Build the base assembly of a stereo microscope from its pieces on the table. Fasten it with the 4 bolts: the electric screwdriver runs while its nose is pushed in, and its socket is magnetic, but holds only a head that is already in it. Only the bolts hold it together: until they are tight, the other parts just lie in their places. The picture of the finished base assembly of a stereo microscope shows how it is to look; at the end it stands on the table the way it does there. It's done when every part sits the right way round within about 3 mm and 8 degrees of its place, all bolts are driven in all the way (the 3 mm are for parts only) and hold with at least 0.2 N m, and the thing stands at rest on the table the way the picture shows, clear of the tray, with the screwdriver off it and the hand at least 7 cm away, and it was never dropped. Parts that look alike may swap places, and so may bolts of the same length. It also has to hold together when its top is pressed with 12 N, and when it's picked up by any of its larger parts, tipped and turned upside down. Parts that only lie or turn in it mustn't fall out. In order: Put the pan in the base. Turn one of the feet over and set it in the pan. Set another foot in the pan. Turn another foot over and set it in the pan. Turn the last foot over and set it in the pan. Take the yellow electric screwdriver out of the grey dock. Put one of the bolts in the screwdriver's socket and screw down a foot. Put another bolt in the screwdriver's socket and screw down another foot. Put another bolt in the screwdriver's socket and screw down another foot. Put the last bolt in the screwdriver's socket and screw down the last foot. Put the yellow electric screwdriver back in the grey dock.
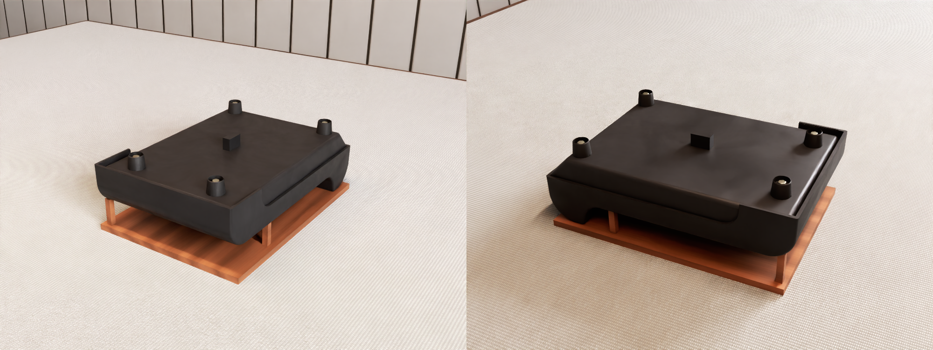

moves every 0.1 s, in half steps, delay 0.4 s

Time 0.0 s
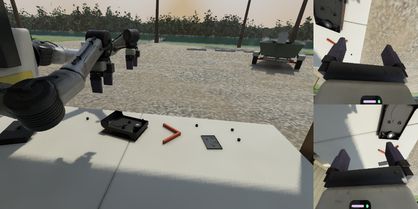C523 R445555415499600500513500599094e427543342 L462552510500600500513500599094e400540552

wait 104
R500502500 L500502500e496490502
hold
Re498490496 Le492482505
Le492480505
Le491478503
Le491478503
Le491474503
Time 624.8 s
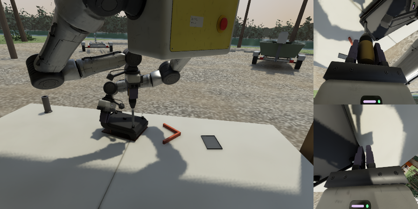C523 R430613446482588457466453418007e517551475 L472572436500600500466500594037e401536397

R498460499 L500466500e487464527
R496462499 L499476502
R497472501
R500484500e500492512
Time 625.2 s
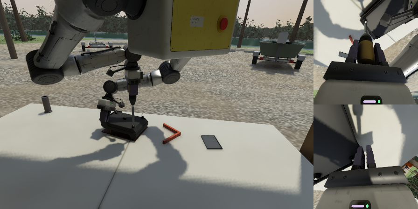C523 R431611446483589457466454418008e517550476 L472566436500600500466500594037e400532400

R501494498
R500498500 L498498499
L498498499
hold
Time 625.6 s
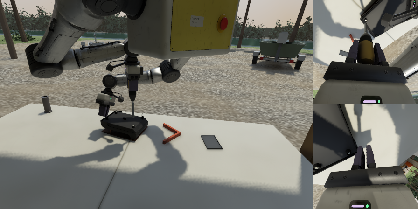C523 R430603445483589457466454418008e518549478 L472562436500600500466500594037e398527403

hold
hold
hold
hold
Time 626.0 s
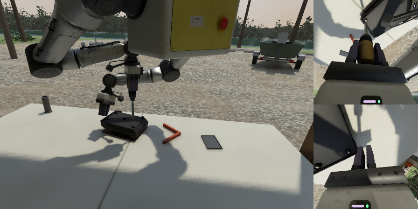C523 R431603445483589457466454418008e518548479 L472562436500600500466500594037e398527403

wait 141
B502502499
B508508494
B516516488
B524524482
B531532477
B536539473
B539544470
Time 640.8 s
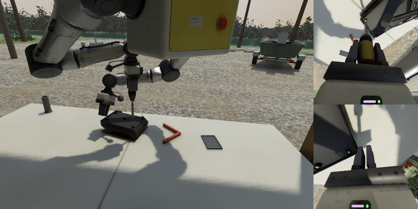C523 R430603446483589457465454418008e516548480 L471562437500600500467500594037e396527404

B541547468
B541549467
B539550467
B536548468
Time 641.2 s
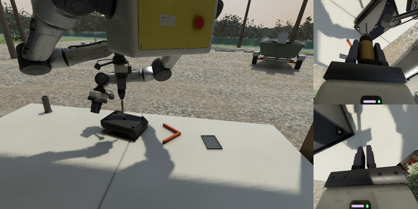C523 R415603454480589459460454421008e504548482 L455562442500600500473500596037e379527415

B532545471
B526540475
B521532480
B515523485
